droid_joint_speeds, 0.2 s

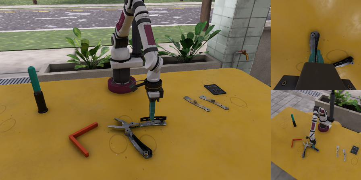R joints -12 39 104 -11 43 -85, 394 87 53, 0 0 -100, 100 -6 0, 5. Camera 1041 -95 548, -87 15 -48, 17 99 0

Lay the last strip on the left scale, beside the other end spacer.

[0.00, 0.06, 0.00, 0.02, -0.07, 0.02, 0.97]
